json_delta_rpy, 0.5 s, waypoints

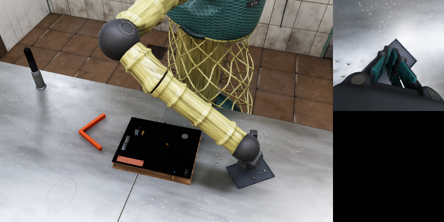R 660 -307 796, -18 47 -87, 93 37 0, 7. Base. Camera 1094 -893 1762, -60 33 -73, 48 88 0

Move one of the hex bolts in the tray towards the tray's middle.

{"arm": {"position": {"x": -0.2, "y": 0.4, "z": -5.4}, "grip": 0.07}, "base": {"forward": -0.1, "left": 0.0, "turn_left": 0.0}}
